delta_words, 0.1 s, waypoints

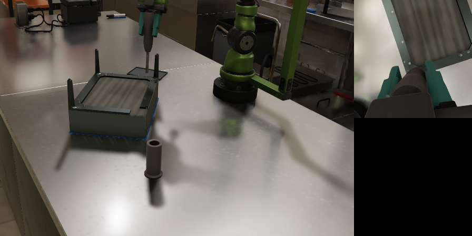R -78 353 1347, -10 90 -43, -97 0 24, 37. Camera 604, 2 44 90, 100 -5 0

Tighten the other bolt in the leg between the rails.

R down 4 ccw 1 close 10
